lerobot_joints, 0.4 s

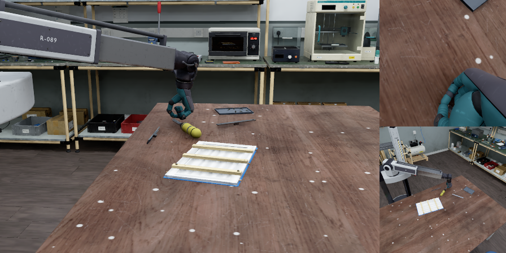R joints -53 79 296 11 -79 27, 443 640 783, -65 -15 -74, 64 41 -65, 0, tips 18 43 103, 20 54 102, 7 32 72, -8 29 65, -17 31 58. Torso joints 645. Base. Camera 647 -892 1165, -8 96 -26, 100 8 0
{"j1.pos": -53.0, "j2.pos": 79.4, "j3.pos": 295.5, "j4.pos": 10.6, "j5.pos": -78.5, "j6.pos": 26.5, "grip.pos": 0, "thumb_x.pos": 18.4, "thumb_y.pos": 42.7, "thumb_z.pos": 102.7, "index_x.pos": 19.8, "index_y.pos": 53.8, "index_z.pos": 102.4, "middle_x.pos": 6.8, "middle_y.pos": 32.1, "middle_z.pos": 71.9, "ring_x.pos": -8.2, "ring_y.pos": 29.0, "ring_z.pos": 65.1, "little_x.pos": -17.4, "little_y.pos": 31.1, "little_z.pos": 57.6, "t1.pos": 645.0, "forward.pos": 0.0, "left.pos": 0.0, "turn_left.pos": 0.0}

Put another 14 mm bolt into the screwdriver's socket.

{"j1.pos": -53.0, "j2.pos": 78.7, "j3.pos": 298.5, "j4.pos": 10.6, "j5.pos": -78.2, "j6.pos": 26.5, "grip.pos": 0, "thumb_x.pos": 18.9, "thumb_y.pos": 46.1, "thumb_z.pos": 100.4, "index_x.pos": 20.2, "index_y.pos": 51.3, "index_z.pos": 100.9, "middle_x.pos": 6.7, "middle_y.pos": 32.2, "middle_z.pos": 72.1, "ring_x.pos": -8.7, "ring_y.pos": 29.3, "ring_z.pos": 63.5, "little_x.pos": -16.1, "little_y.pos": 30.9, "little_z.pos": 58.2, "t1.pos": 645.0, "forward.pos": 0.0, "left.pos": 0.0, "turn_left.pos": 0.0}
